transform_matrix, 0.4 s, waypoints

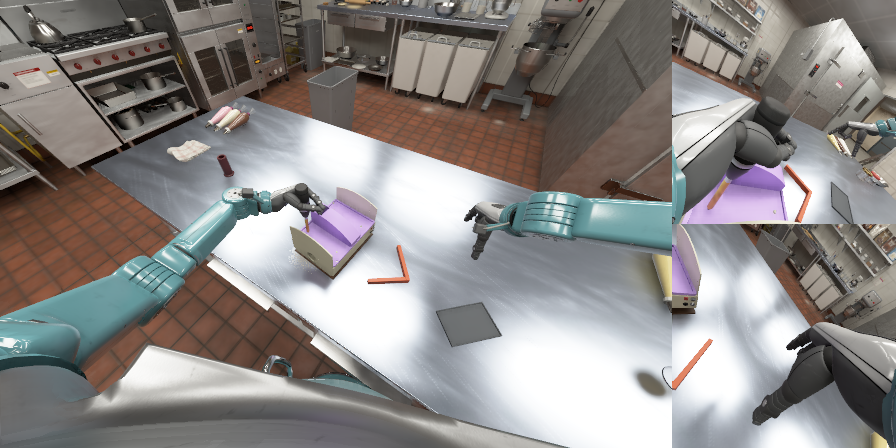R 518 -259 210, 0 0 -100, 100 0 0, 71, tips 15 -12 123, 15 106 124, 7 43 74. L 523 139 223, -27 -94 -21, -96 29 -6, 0, tips 15 -44 122, 21 -47 124, 5 -39 121. Base. Head 11 51. Camera 119 15 674, 62 12 -78, 20 -98 0
right matrix: -0.004 1.000 0.002 0.518 1.000 0.004 0.001 -0.259 0.001 0.002 -1.000 0.210; gripper: 0.071; thumb: 0.015 -0.012 0.123; index: 0.015 0.106 0.124; middle: 0.007 0.043 0.074
left matrix: -0.115 -0.955 -0.273 0.523 -0.184 0.291 -0.939 0.139 0.976 -0.058 -0.210 0.223; gripper: 0.000; thumb: 0.015 -0.044 0.122; index: 0.021 -0.047 0.124; middle: 0.005 -0.039 0.121
base: 0.000 0.000 0.000
head: 0.197 0.892

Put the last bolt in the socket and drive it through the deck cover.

right matrix: -0.004 1.000 0.002 0.517 1.000 0.004 0.001 -0.259 0.001 0.002 -1.000 0.210; index: 0.015 0.105 0.124
left matrix: -0.117 -0.955 -0.272 0.523 -0.190 0.291 -0.938 0.138 0.975 -0.058 -0.216 0.219; thumb: 0.028 -0.075 0.104; index: 0.017 -0.014 0.101; middle: 0.005 -0.033 0.117
